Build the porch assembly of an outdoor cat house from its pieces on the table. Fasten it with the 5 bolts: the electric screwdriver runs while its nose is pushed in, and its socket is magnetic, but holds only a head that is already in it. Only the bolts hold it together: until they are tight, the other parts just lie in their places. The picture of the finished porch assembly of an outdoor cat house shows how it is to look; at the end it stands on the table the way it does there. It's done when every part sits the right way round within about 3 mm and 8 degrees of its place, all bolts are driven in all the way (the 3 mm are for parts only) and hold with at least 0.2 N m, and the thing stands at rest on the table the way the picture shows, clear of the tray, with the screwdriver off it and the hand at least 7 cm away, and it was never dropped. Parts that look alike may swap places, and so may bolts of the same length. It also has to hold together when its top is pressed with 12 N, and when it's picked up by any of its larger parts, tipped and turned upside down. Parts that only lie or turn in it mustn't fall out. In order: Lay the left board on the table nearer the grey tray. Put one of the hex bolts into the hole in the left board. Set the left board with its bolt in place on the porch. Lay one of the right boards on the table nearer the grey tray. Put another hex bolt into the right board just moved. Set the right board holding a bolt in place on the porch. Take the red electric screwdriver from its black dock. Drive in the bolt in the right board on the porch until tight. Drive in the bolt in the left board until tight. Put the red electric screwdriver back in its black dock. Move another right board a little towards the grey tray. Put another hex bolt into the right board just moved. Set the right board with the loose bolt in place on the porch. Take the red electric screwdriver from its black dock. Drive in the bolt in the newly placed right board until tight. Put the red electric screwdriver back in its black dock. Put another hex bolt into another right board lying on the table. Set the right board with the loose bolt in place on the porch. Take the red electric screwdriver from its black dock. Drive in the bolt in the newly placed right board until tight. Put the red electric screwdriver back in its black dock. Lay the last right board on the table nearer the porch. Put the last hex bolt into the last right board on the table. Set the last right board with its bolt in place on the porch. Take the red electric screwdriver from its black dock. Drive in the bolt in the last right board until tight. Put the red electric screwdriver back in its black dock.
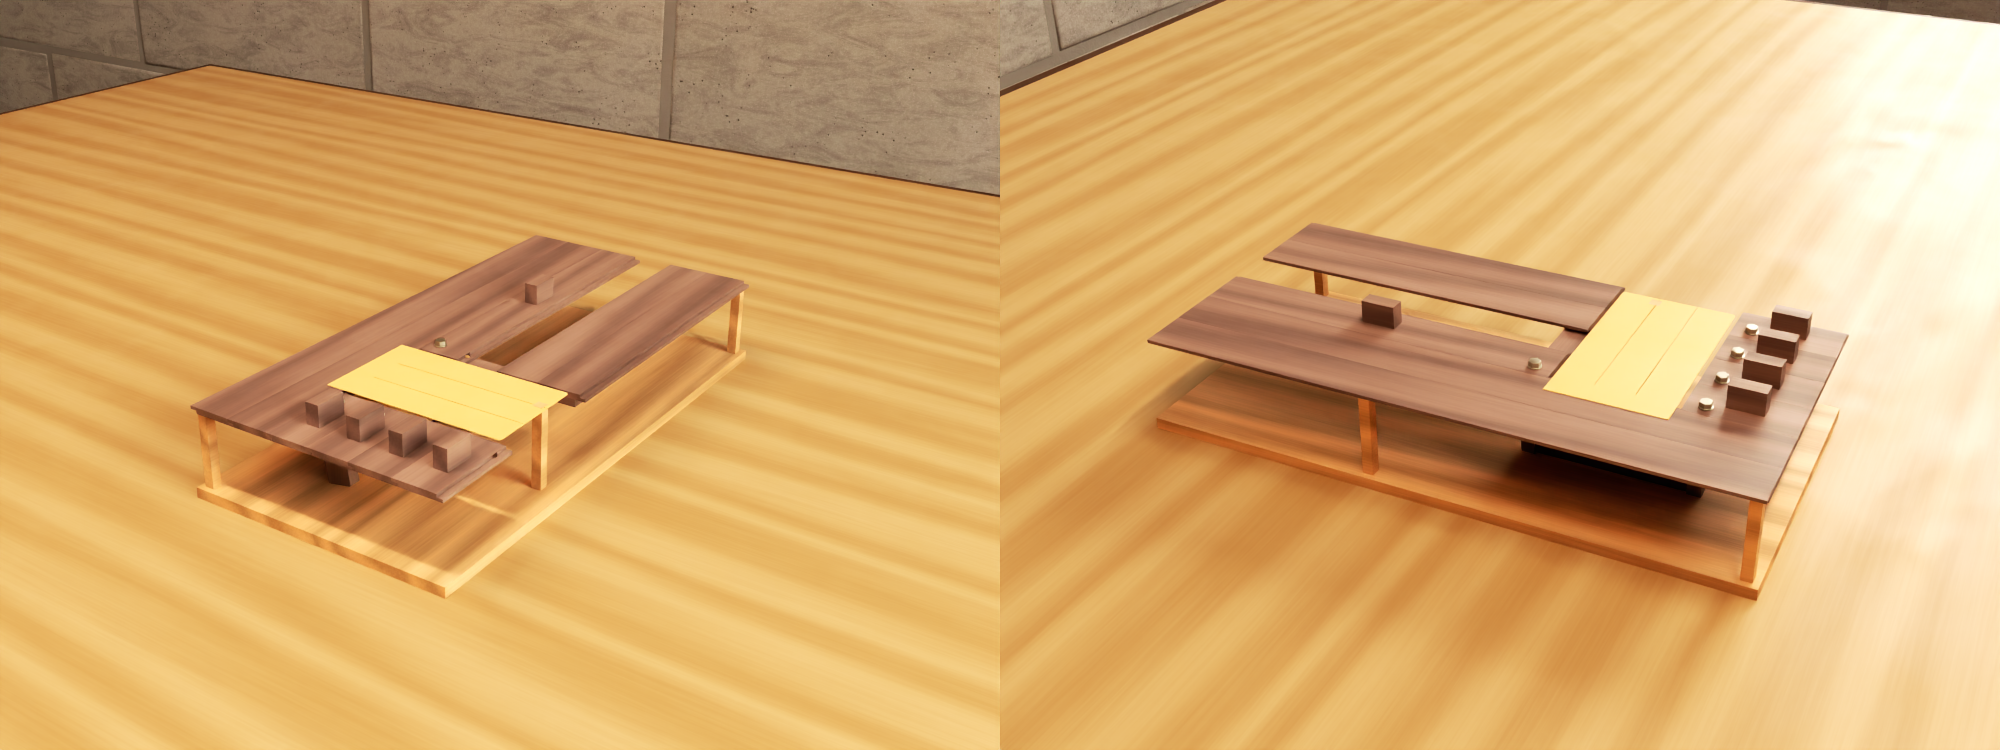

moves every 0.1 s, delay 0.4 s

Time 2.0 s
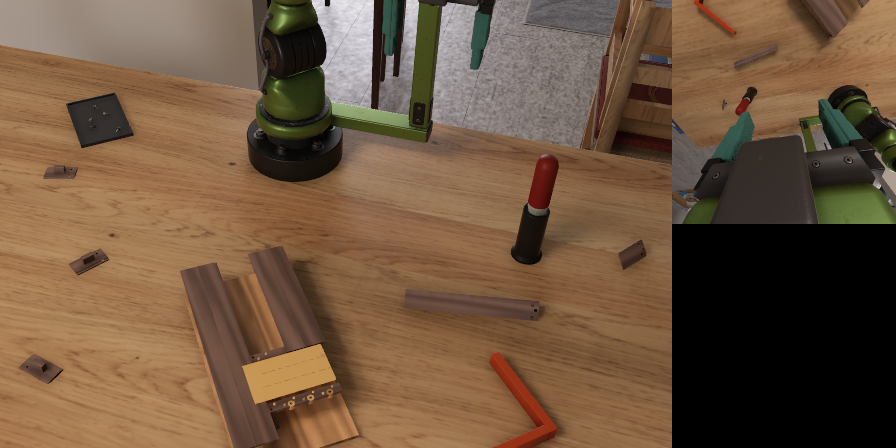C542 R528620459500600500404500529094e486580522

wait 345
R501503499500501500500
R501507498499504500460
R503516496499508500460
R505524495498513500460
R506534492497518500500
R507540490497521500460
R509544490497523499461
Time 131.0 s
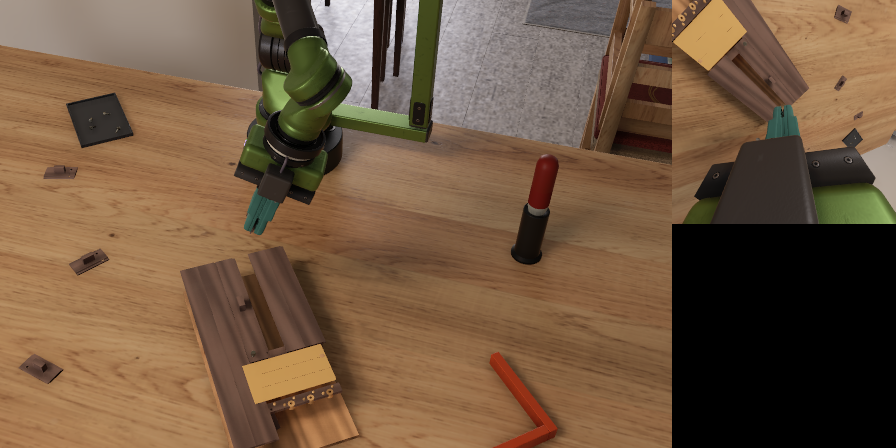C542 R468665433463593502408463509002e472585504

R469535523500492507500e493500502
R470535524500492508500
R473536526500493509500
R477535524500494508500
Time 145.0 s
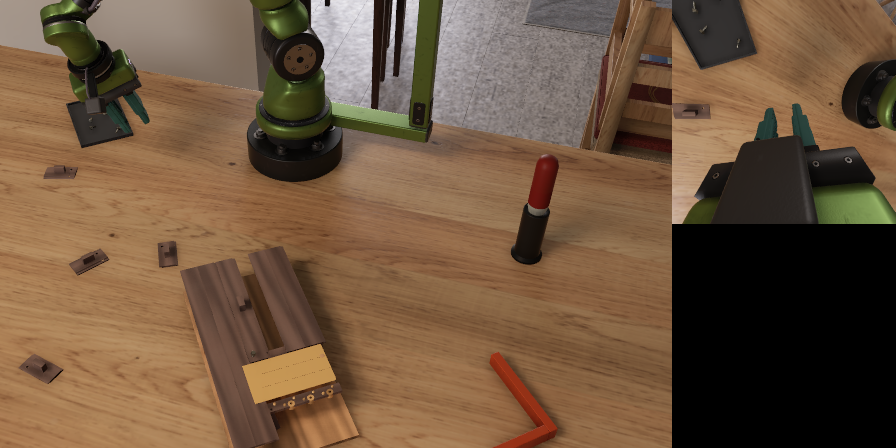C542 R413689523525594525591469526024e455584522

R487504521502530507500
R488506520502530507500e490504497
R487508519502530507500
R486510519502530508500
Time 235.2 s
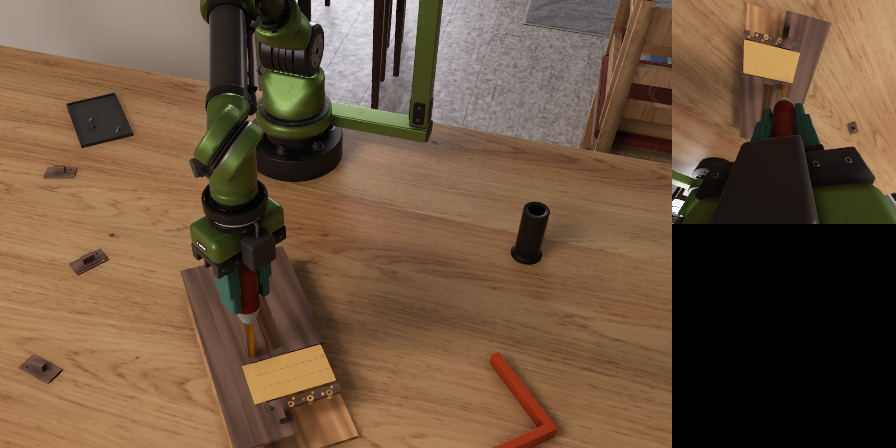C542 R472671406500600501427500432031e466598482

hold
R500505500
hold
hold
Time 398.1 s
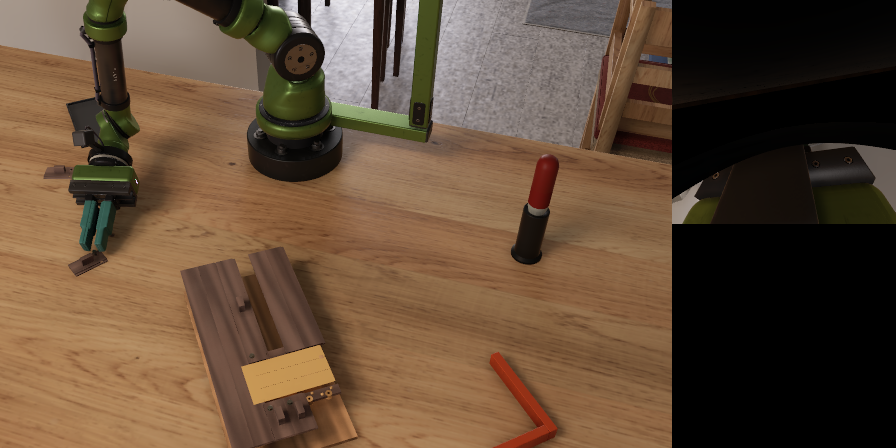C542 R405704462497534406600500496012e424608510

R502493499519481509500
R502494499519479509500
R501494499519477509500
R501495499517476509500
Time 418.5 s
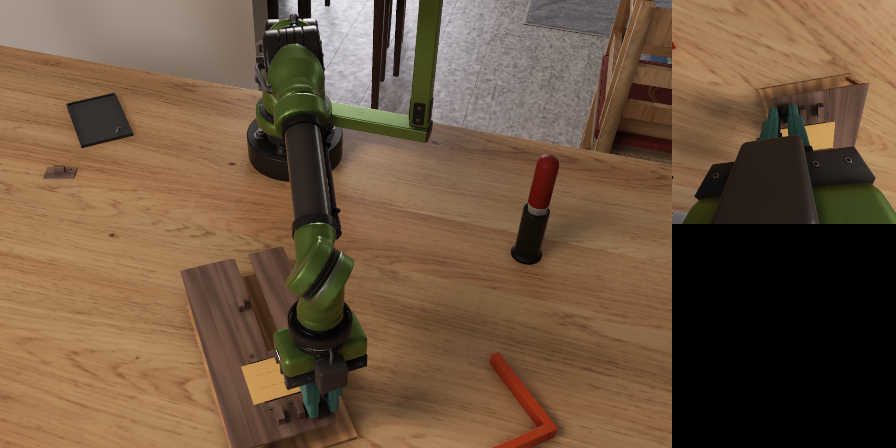C542 R494696386500600500406500465015e485622462

R527478526500496500540
R531478531500496500539
R533478534501496500500
R533478535501495500500
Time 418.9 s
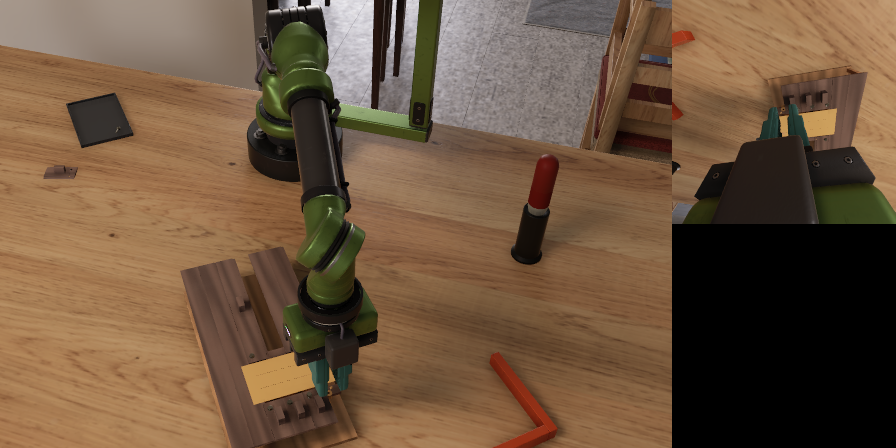C542 R499687391500600499407500462023e486614467

R534479535500495500500
R535481535500495500500
R535483536501495500500
R534484536501495500500
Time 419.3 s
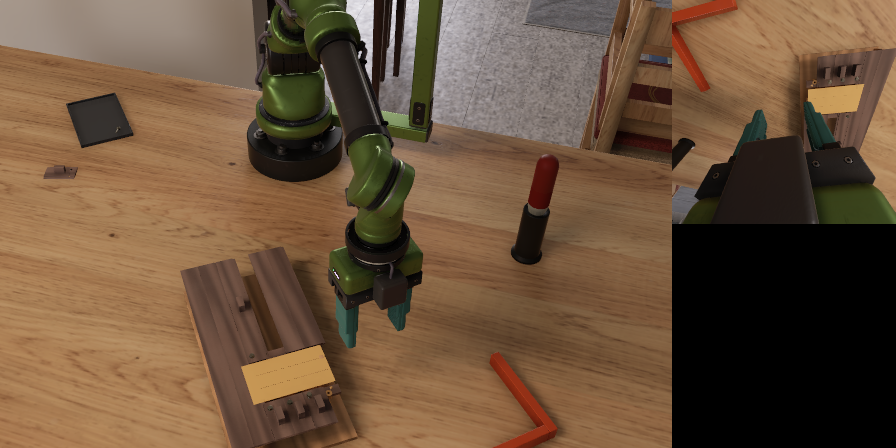C542 R513678406500600499410500456055e490601478

R534484536501495500500
R535485535501495500500
R535485535500495500500
R535485535500495500500
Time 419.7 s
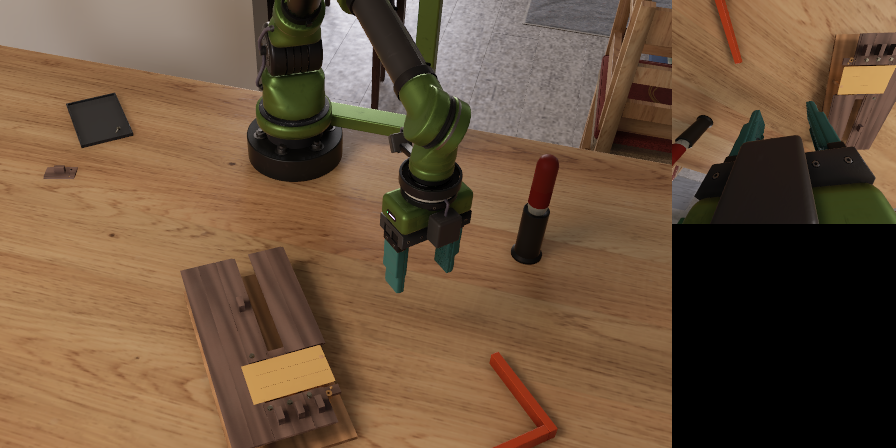C542 R526671419500600499413499450062e493595486

R535485536501495500500
R536486536501495500500
R536488535500495500500
R535492535500495500500
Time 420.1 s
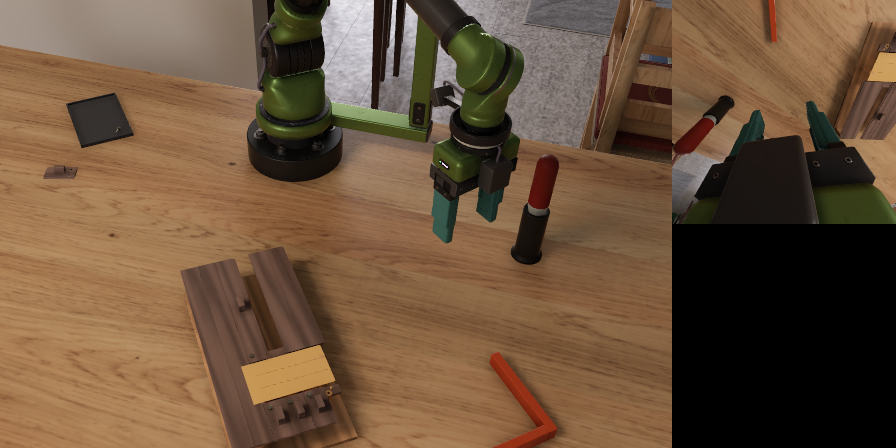C542 R543663436500600499418499443062e497589497

R535494535500495500500
R534497534501496500500
R530503531501496500500e508503499
R523510524500497499500
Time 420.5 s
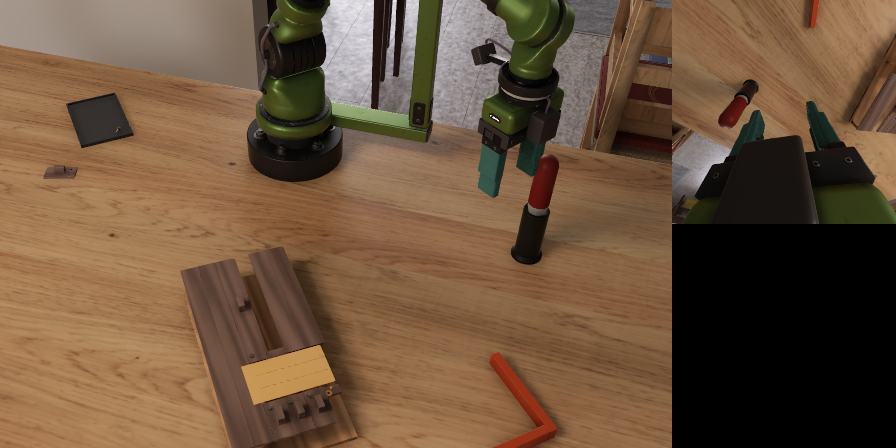C542 R558658452499600500422499437062e500588503

R515516515500498499500e504504493
R509518509
R504515503
R501510501
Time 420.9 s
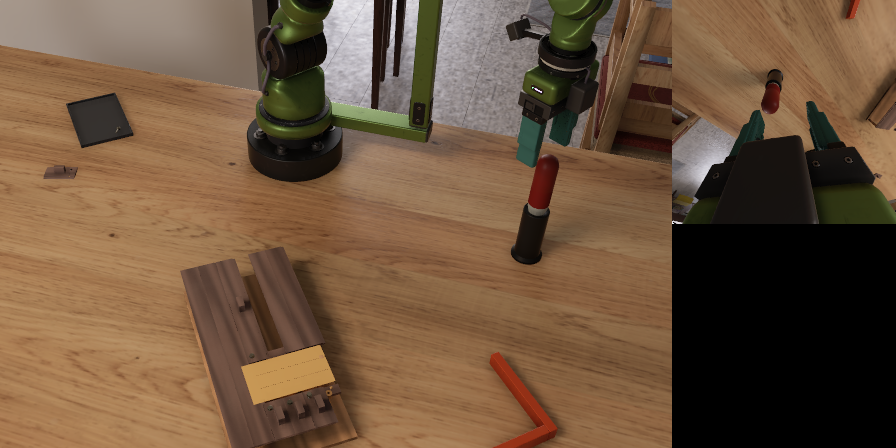C542 R571659465500600500426499433062e504589503

hold
hold
hold
hold
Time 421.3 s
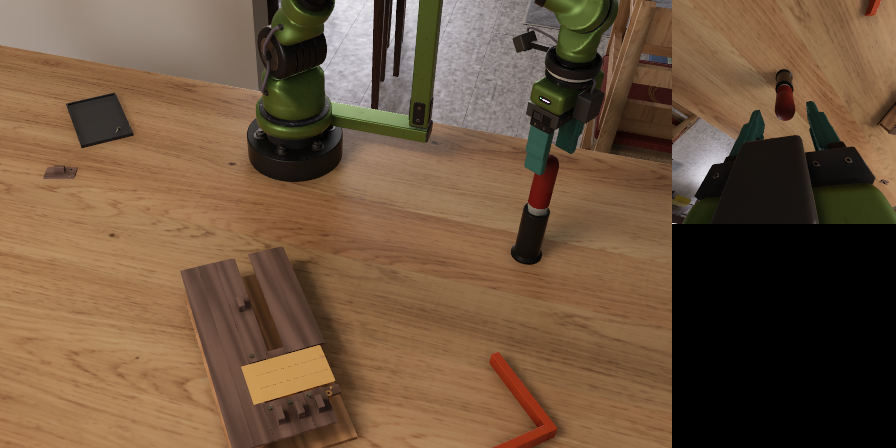C542 R573665467500600500426500432062e505590501

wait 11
R500502500500500500492
R500506500
R499512500
R499520500
R499524500
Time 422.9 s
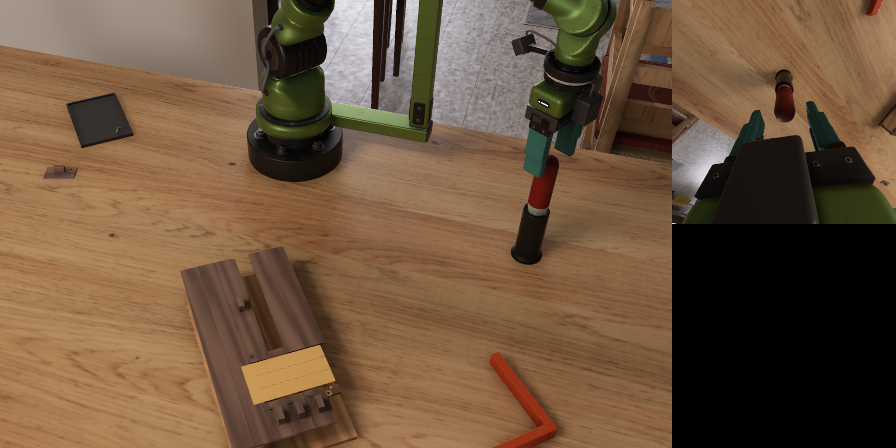C542 R573666467500600500427500432062e505590501

R499525500
R500522500
R500517500
R500511500
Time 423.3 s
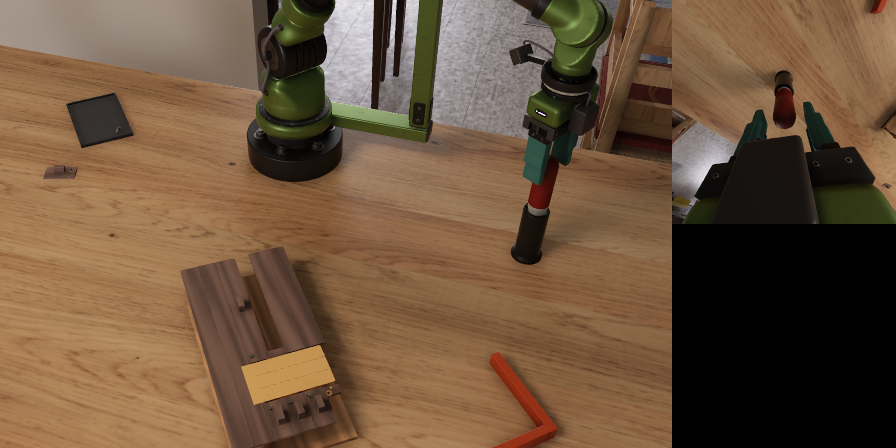C542 R573673467500600500427500432054e506591499

R500505500
hold
R500500500500500500460
R500500500500500500460
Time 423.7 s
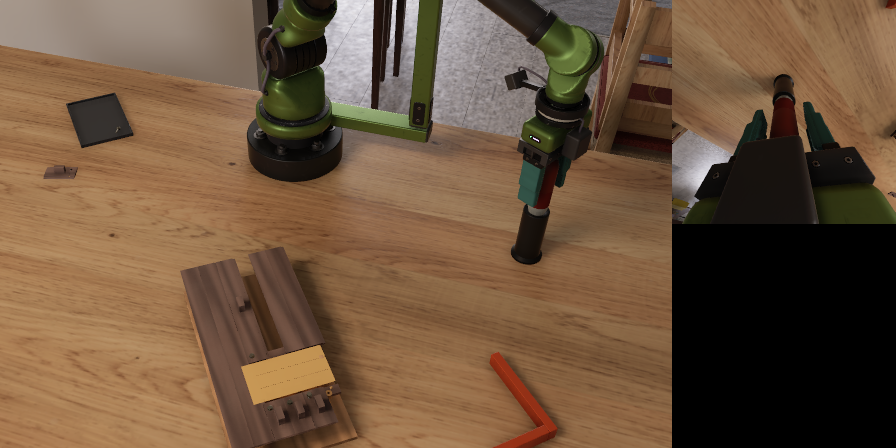C542 R573680467500600500427500432054e508593498

R500500500500500500460
hold
R500500500500500500460
R500500500500500500466
hold
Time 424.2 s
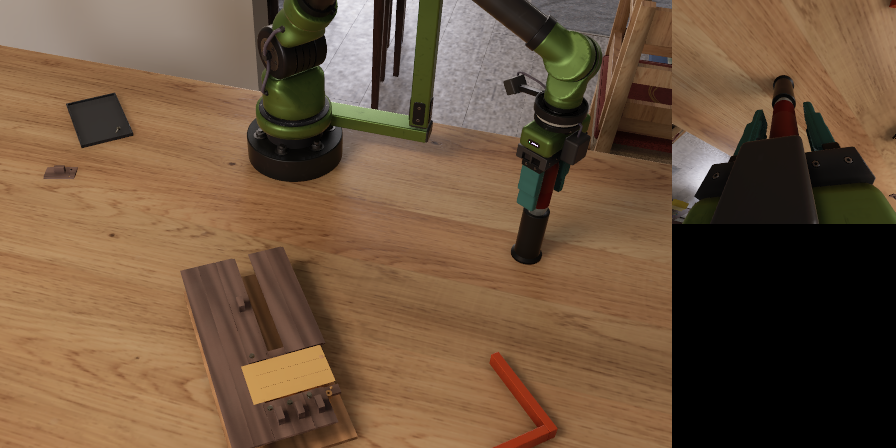C542 R573682467500600500427500432049e508593497

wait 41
R500498500
R500494500
R500486500
R500475499
R500466499
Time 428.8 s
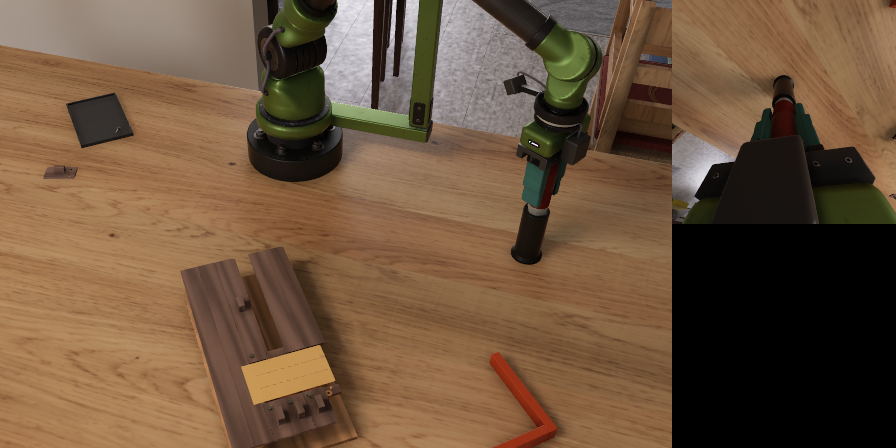C542 R573682467500600500427500432031e508593497

R501459500
R501457500
R500457499
R496461496
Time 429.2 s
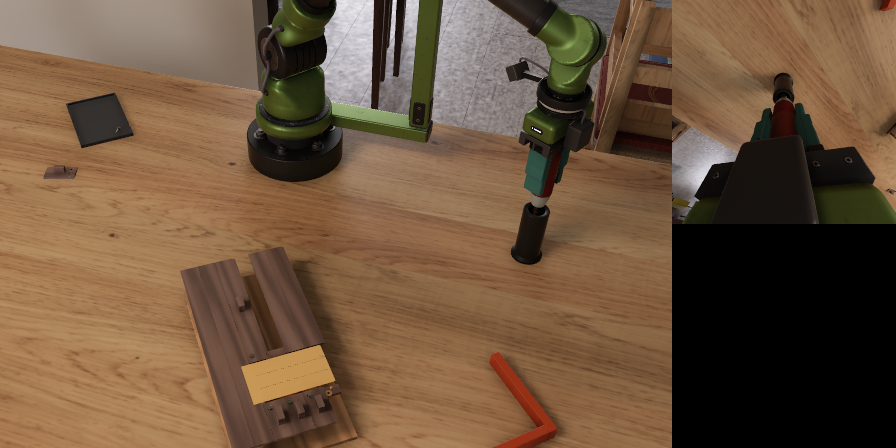C542 R573674467500600500426500432031e507592499

R489470490
R482480483
R475491476
R469499471
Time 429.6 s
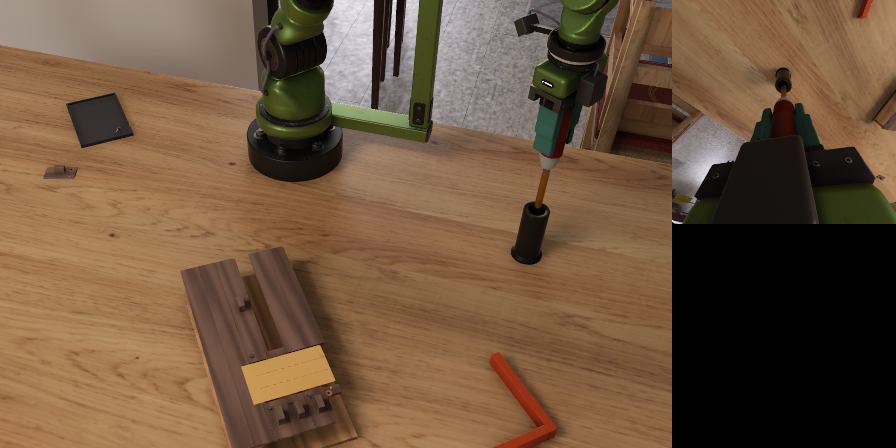C542 R573656467500600500427500432031e504589503

R465503468
R463503466
R463504466
R464504466
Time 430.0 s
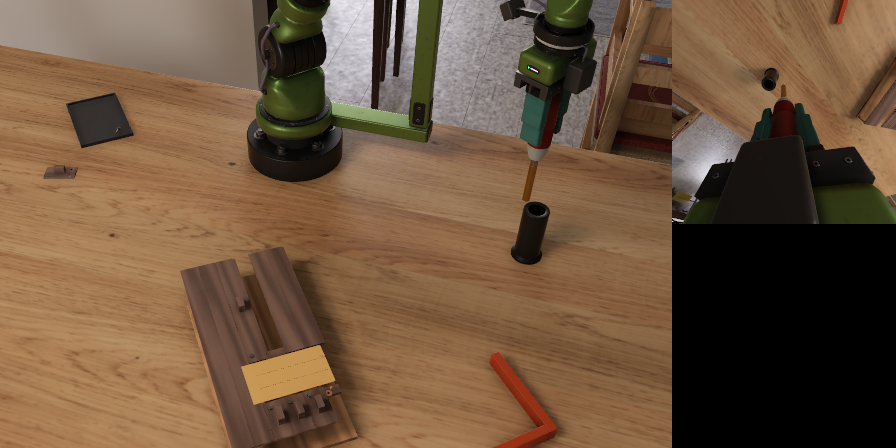C542 R562650457500600500426500432031e499588503

R464504466
R464504466
R464505466
R464505466
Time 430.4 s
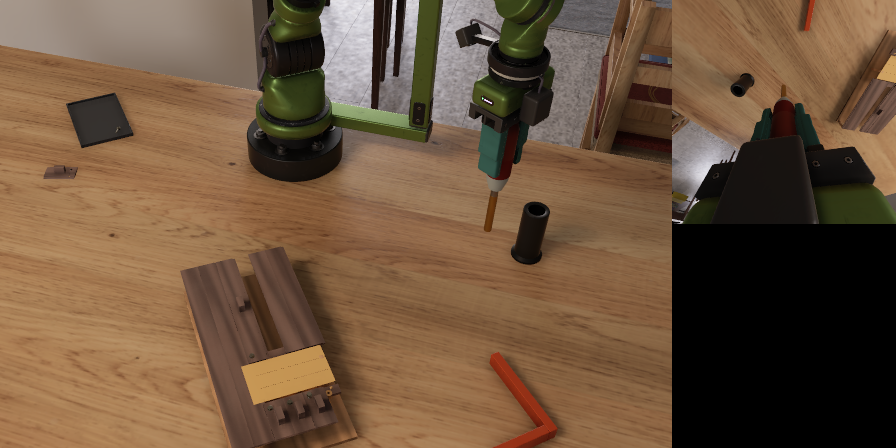C542 R546651442500600500427500432031e494588500

R464505466
R464505466
R465504467
R465504467
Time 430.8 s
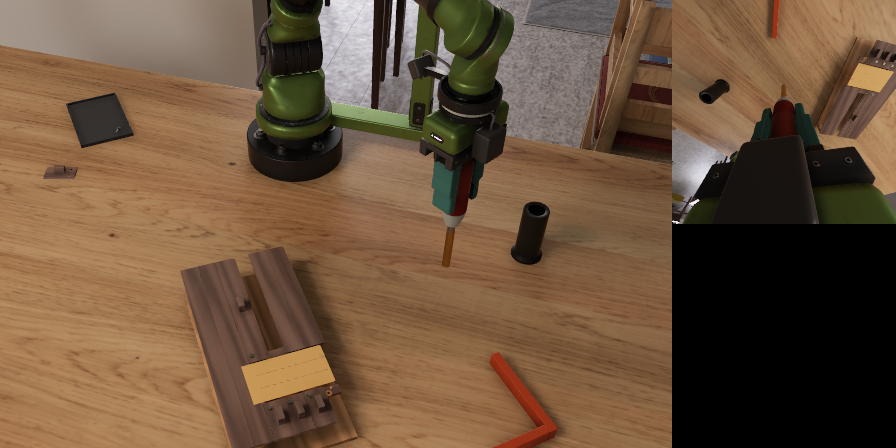C542 R531654427500600501427500432031e491590494

R465505466
R464505466
R464504466
R465504467
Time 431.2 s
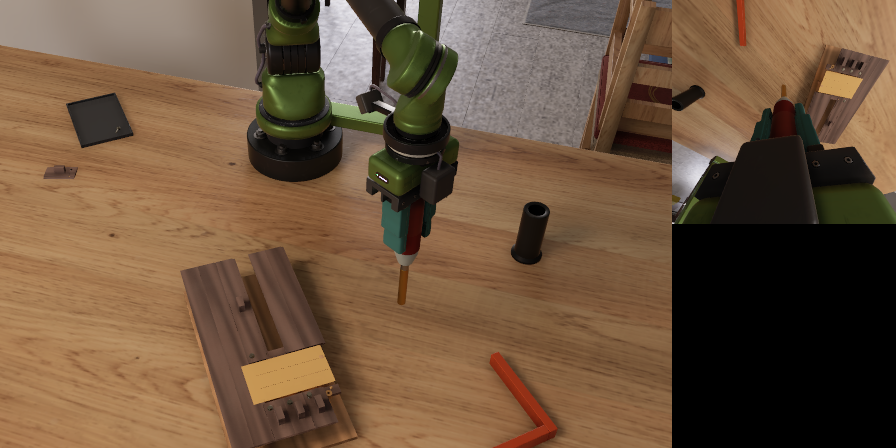C542 R517656415500600500427500432031e488594487

R469506470
R474509475
R482510482
R489510489
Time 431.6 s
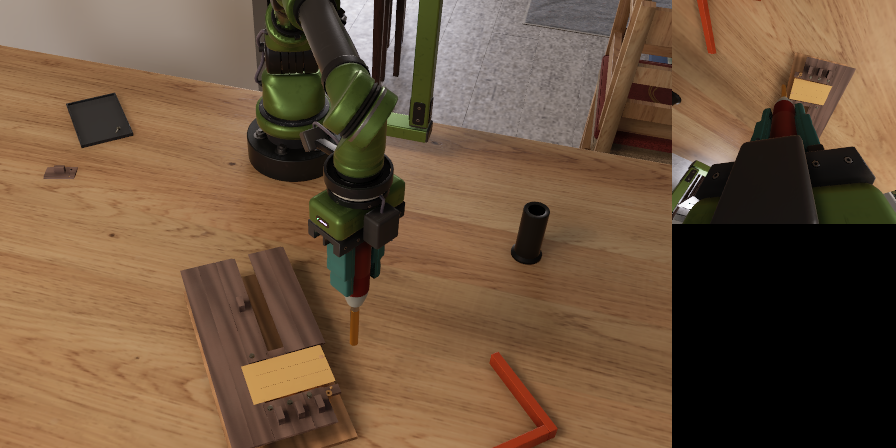C542 R500658398500600501427501432031e484605474

R496508495
R499506499
hold
hold
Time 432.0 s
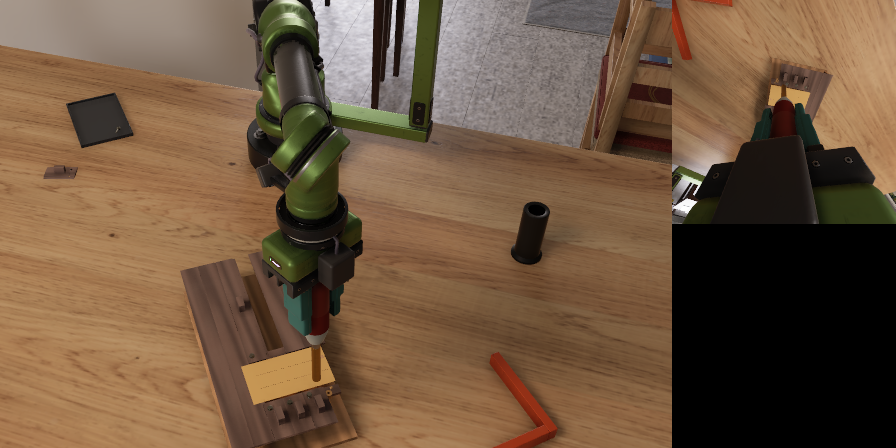C542 R492662390500600501426501432031e482613467

hold
R500499500
hold
hold
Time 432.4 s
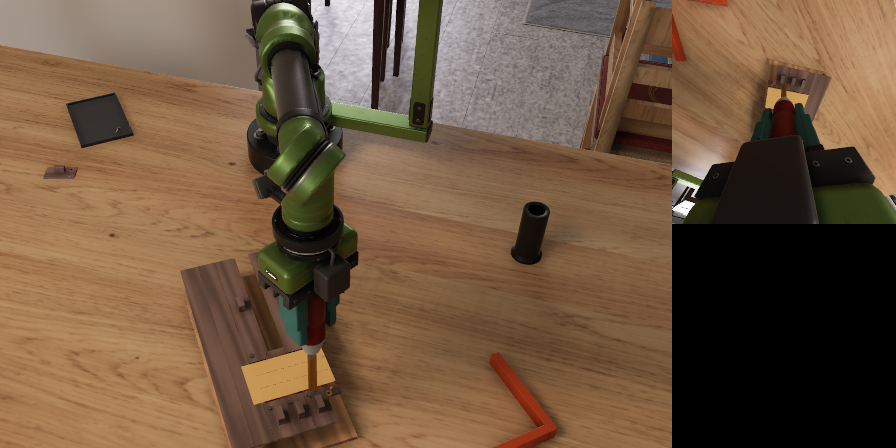C542 R492664390500600500427500432031e482614466

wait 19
R499501501
R498503502
R497505502
R497506502
R498506502
R499505501
R500504500
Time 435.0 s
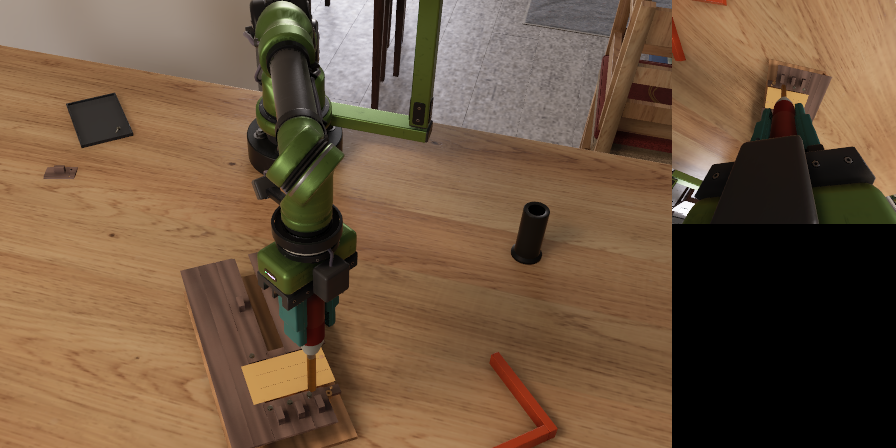C542 R491665390500600500427500432031e481613467

R500504500
R501504501
R500503501
R500503500
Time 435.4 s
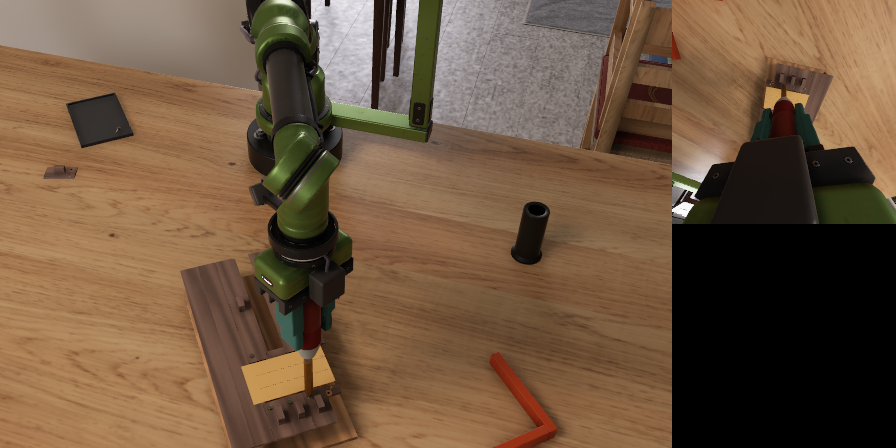C542 R490668391500600500427500432031e480612468

R500504499
R500505499
R500506499
R500506499
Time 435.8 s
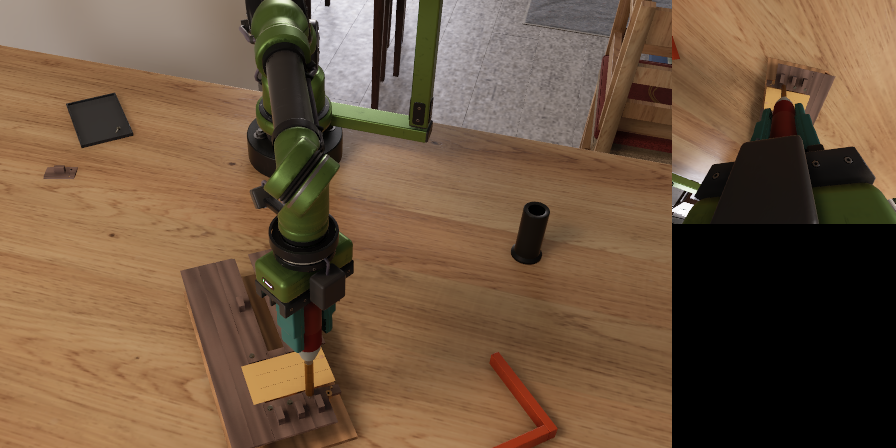C542 R491669391500600500427501432031e480612468

R500506500
R501506500
hold
R500505500
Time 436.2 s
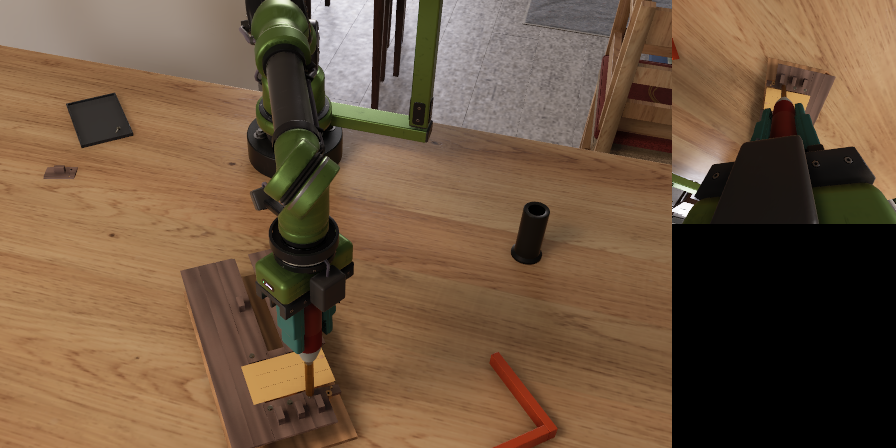C542 R491669391500600500427501432031e480612468

hold
R500505500
hold
hold
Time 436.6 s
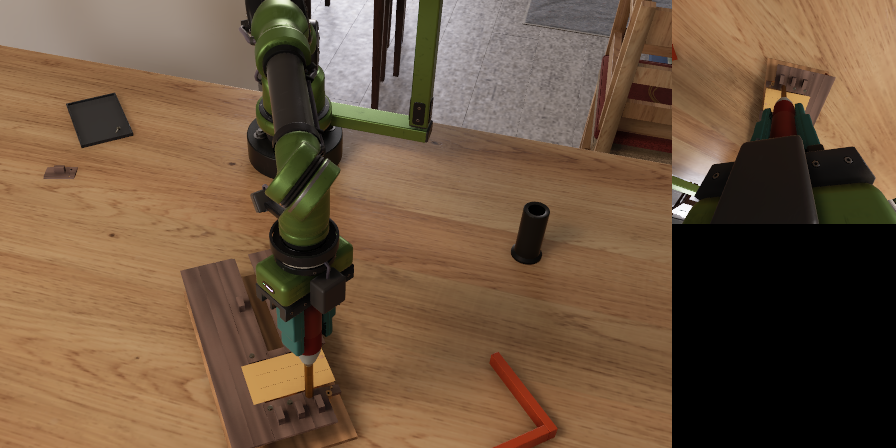C542 R491670391500600500426500432031e480612468

hold
hold
hold
R500505500
